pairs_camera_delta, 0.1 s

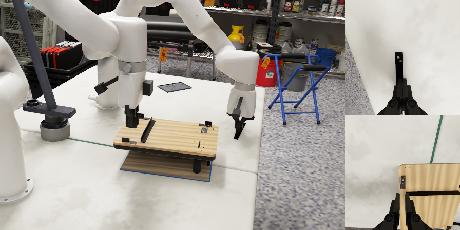R -116 10 1037, -5 91 42, 18 -41 90, 10. L 255 39 1380, -6 92 40, -93 -20 32, 1. Camera 610, 5 -91 -40

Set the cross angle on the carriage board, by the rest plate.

L: position x=+1 y=-9 z=-4 rotation rx=+0.0 ry=+0.1 rz=-0.1 grip=-1
